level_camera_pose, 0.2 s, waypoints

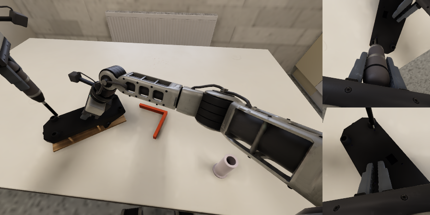R -276 403 304, -67 73 -7, -11 0 99, 9. L -381 246 300, 1 100 1, 51 1 -86, 35. Base. Head -6 50. Camera 489, 0 77 64, 100 0 0
R431601326433573493489500599009 L405561325501600501551501414035 B500500500 E500500

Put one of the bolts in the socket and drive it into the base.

R431601326433574493490500599009 L405563325502600502551501414025
